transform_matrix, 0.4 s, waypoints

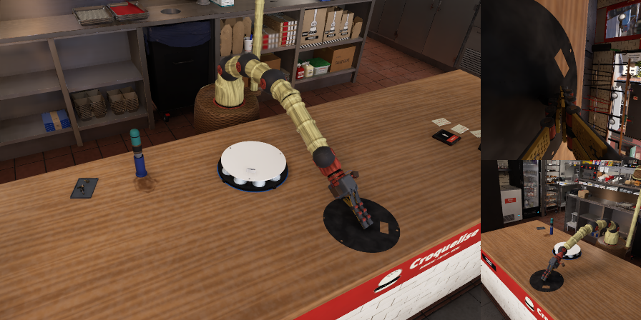R 1088 43 24, 82 16 -54, 53 10 84, 0. Base. Camera 1684 -795 988, -70 37 -61, 45 89 3
matrix: -0.188 0.534 0.824 1.088 0.982 0.102 0.158 0.043 0.000 0.839 -0.544 0.024; gripper: 0.000
base: 0.000 0.000 0.000

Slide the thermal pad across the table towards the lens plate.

matrix: -0.188 0.672 0.716 1.036 0.982 0.129 0.137 0.042 0.000 0.729 -0.684 0.026
